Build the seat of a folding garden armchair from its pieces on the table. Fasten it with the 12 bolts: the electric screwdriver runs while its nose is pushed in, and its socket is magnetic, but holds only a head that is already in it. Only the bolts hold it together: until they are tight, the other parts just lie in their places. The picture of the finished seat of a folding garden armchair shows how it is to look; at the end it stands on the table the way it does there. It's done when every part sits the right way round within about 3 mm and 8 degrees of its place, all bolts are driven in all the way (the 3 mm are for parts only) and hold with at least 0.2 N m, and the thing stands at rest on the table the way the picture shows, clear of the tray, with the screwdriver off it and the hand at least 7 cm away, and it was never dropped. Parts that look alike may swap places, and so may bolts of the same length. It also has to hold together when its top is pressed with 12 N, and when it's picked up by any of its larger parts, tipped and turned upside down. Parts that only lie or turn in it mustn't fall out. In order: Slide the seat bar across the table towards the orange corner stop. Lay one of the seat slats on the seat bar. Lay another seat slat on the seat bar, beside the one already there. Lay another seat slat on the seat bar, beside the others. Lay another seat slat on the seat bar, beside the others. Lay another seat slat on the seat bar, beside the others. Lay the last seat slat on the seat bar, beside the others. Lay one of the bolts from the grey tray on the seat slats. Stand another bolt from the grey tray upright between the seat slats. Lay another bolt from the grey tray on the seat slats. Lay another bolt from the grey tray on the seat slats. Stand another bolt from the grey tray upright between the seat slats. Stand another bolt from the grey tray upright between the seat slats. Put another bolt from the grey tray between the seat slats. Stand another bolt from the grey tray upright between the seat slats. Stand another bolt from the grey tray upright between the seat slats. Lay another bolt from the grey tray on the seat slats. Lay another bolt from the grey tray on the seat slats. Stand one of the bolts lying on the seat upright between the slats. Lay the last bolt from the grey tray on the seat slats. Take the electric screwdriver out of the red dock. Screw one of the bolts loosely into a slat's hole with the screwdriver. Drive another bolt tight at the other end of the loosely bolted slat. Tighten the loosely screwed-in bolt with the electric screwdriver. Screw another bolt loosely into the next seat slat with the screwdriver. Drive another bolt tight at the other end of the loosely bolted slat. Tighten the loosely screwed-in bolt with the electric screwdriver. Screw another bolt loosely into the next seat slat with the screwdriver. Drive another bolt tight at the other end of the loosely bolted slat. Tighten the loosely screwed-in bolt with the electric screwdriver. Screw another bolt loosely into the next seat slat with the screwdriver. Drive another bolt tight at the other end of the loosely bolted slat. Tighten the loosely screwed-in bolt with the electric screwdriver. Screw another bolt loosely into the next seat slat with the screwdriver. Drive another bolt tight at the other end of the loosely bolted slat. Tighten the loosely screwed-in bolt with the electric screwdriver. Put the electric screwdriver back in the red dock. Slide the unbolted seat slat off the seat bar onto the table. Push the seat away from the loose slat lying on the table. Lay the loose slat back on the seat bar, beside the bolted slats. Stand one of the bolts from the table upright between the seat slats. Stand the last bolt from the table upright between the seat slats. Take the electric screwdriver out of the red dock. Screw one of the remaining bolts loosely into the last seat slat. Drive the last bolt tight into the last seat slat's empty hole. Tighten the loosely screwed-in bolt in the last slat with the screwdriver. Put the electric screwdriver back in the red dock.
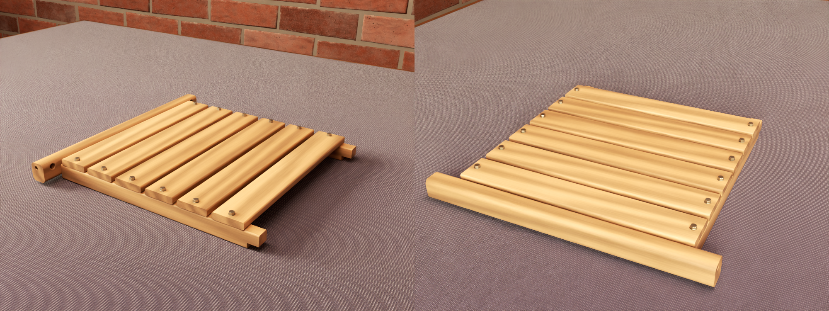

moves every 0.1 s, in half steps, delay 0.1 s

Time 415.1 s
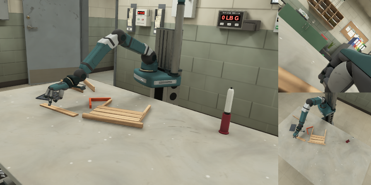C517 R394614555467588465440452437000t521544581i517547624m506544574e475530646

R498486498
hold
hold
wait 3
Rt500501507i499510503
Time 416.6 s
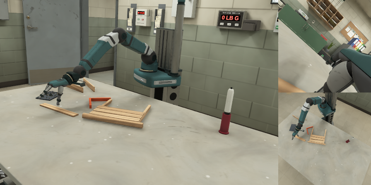C517 R394610554467588465440452437071t515488623i515605624m506544574e476528646

hold
Rt500501500i500499500
R506502502510498496500t500511501i500488501
R516504504522494492500t500512501i500487501
R524504504530490488500t500513499i500489499
R524506502534490486500t500511494i500490490
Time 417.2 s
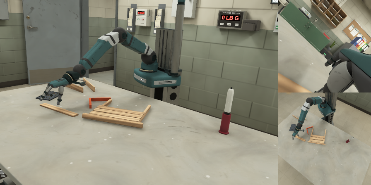C517 R396611555470591471440458432057t515497624i515594626m506544574e477528646

R522508500534488484500t500513486i501488482
R522508500534488484500t501512484i501490484
R522506500532488484500t500508495i500498499
R522506500532486484500t500513496i501489496m500500497
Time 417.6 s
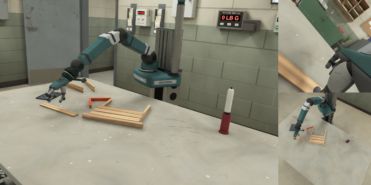C517 R401613556483598494443485419032t516514610i516578609m506544574e477529644

R516506500524490488500t501519495i503482492
R508502500t502522492i505478487m500500497
Rt500492498i499509501m500500502
R502500500500500500500i497516505
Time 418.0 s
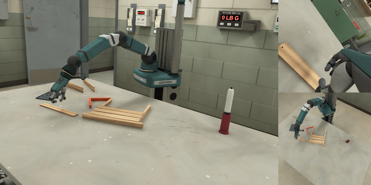C517 R404614557489599507447500415006t517532606i519562603m507544571e477533643

R500500500
hold
hold
hold
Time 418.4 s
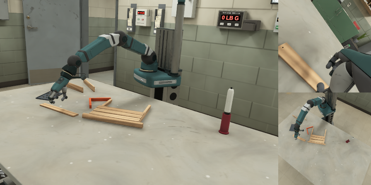C517 R404614557489599507448500415028t516517607i516577608m506544574e477533643

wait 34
R502508500
R502524500
R502538500
R502544502500498500500
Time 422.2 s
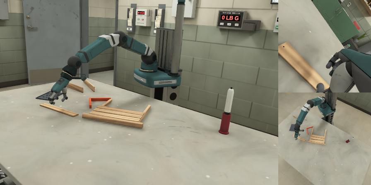C517 R405617557489599507448500415029t516517607i516577608m506544574e477534642

R500538502
R498524500
R498516500500500500500
R500512500
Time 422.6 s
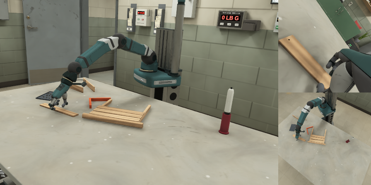C517 R405624557489599507448500415029t516517607i516577608m506544574e476537641

R500508500
hold
R500502500
hold
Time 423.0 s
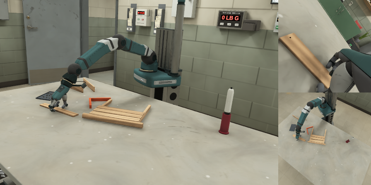C517 R405625557489599507448500415029t516517607i516577608m506544574e476538641

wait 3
R500502500
hold
R500502500
Rt500502499i500499500
Rt500506499i500496499m500500499
Rt500509498i501492498m500500497
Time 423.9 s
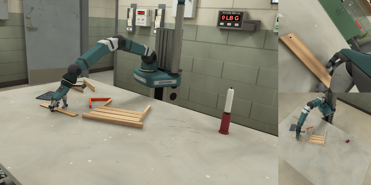C517 R405626557489599507448500415028t516517607i516577607m506544574e476538641

Rt501512498i502489497
R500502500t501509498i501491498m500500497
Rt501508498m500500497
Rt501507498i501494499m500500497
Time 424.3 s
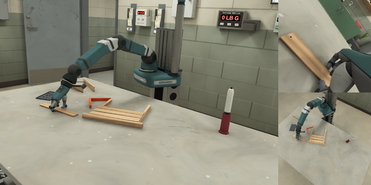C517 R405626557489599507448500415020t516523606i517572607m506544570e476539641

Rt501505498i501496499m500500497
R500504500t501508498i501493498m500500497
Ri501492498m500500497
Rt501511497i501490497m500500497
Rm500500497
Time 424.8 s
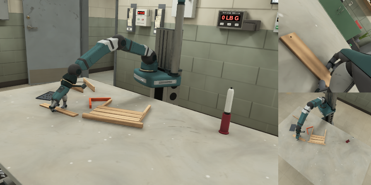C517 R405626557489599507448500415020t516523606i517572607m507544566e476539641

Rm500501498
Rm500501498
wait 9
R500498500
R500488500
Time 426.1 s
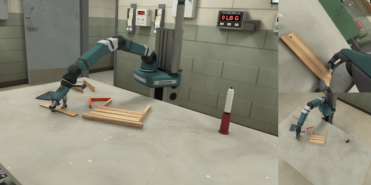C517 R405626557489599507448500415020t516523606i517572607m507545562e476539641

R500466500
R500438500
R510420500
R528418498500498500500
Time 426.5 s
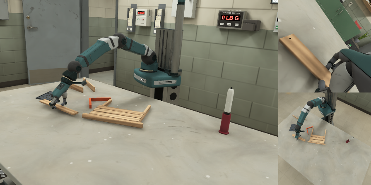C517 R405618556489599507448500415020t516523606i517572607m507545562e477533642

R554434498500496498500
R582462496498494496500
R600486498498494496500
R606494500498492496500
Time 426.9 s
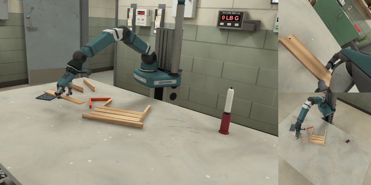C517 R415607556490599506450500413020t516523606i517572607m507545562e483523644

R602496502500492496500
R600498502500492496500
R598498504500492496500
R598496508498492496500
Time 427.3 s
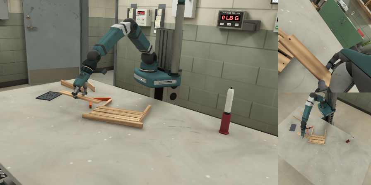C517 R436606557492600504455500411020t516523606i517571607m507545562e493512647

R600498510498492496500
R600500514500492496500
R600502518500492496500
R600504524500492494500
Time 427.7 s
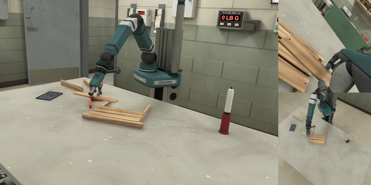C517 R456606559494600502461500408020t516523607i517571607m507545562e502504651

R600506528500492496500
R598504530500492496500
R594504530500492496500
R588504528500492496500
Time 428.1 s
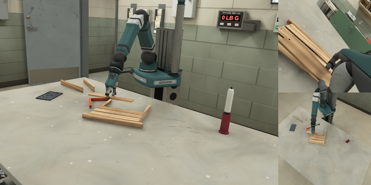C517 R476607565497600501467500406020t516523607i517571607m507545562e510498655

R574504522500492496500
R556502514500494498500
R536502508500496498500
hold
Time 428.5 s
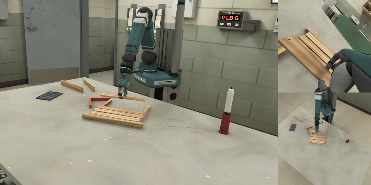C517 R491608570499600500472500404020t516523607i517571607m507545562e515494659

hold
R502500500
hold
hold
hold
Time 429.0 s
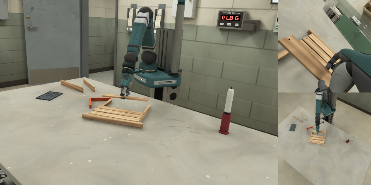C517 R493608570499600500472500404020t516523607i517571607m507545562e516494660

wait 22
Rt500511496
hold
hold
hold
hold
hold
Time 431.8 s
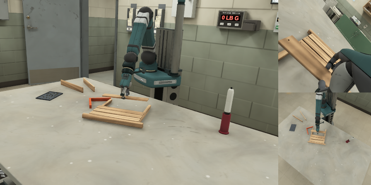C517 R493608570499600500472500404020t516523606i517571607m507545562e516494660

hold
R500510500
R498530500
R498548498
R500552498
R502546500
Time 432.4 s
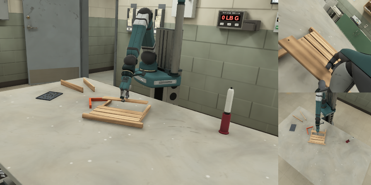C517 R493615570499600501472500404020t516523606i517571607m507545562e514498654

R502536502
R502522500
R500508500
Ri502490497
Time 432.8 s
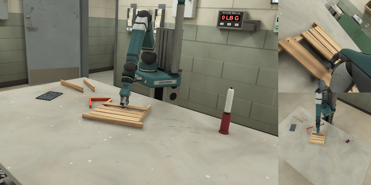C517 R493621570499600500472500404019t516524606i517571607m507545562e514500651

Rt502511497
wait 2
Rt501506498i501494498
Rt500500499i500499500
Rt500498500i500502500
R500502502t499497501i499503500
Rt499497500
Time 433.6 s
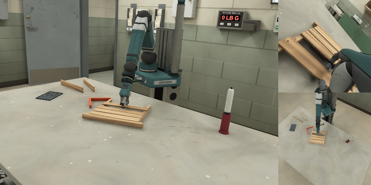C517 R493621570499600500472500404019t516524606i518571607m507545562e514500651

hold
Rm500500501
Rt501499500m500499505
R500498500t500496500i499503500m500498507
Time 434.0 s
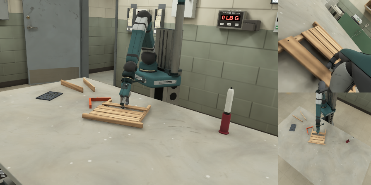C517 R493621570499600500472500404023t515521606i517574607m507545563e514500651

R500496500m500498508
R500494500t500497500m500500506
Rm500500505
hold
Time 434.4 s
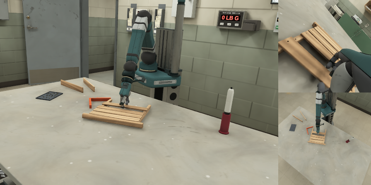C517 R493620570499600500472500404027t516518606i516576607m507543572e514499652

hold
hold
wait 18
R504498500488500504500
R508496502474500508500
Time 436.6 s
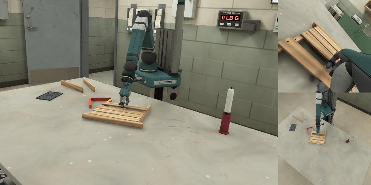C517 R493620570499600497473497404027t516518606i516577607m506543574e514499652

R512496502466498508500
R516496500466498508500
R538498494478494504500
R562498486490488502500
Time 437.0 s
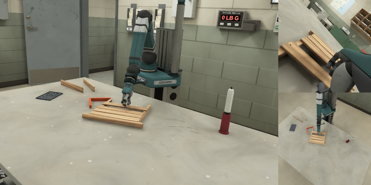C517 R497619569494597476475476406027t516518606i516577607m507543574e515499652

R578500480498482500500
R582504476500482500500
R576502476500484500500
R562498476500486500500
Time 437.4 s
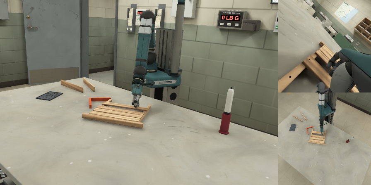C517 R513620564496597475487475404027t516518606i516577607m506543574e521500650

R536498476
R512500474
R498502476
R494500478
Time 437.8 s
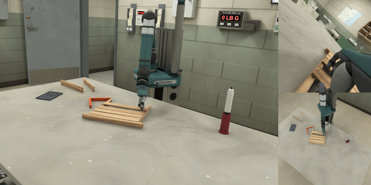C517 R517620559497597475490475404027t516518606i516577607m507543574e523502647

R496500486
R496500490
R498500494
R498498496
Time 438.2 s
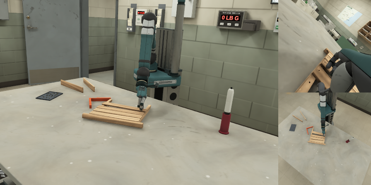C517 R516620557497597475490475404027t516518606i516577607m507543574e522503646

R498498496
hold
hold
R500500500
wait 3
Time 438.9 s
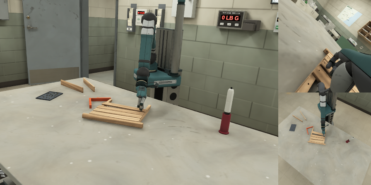C517 R516620556497597475490475404027t516518606i516577607m507543574e522503646

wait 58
R494500504500502500500
R478498514500506500500
R456498524500510500500
R434498528500514500500
R422500530500516500500
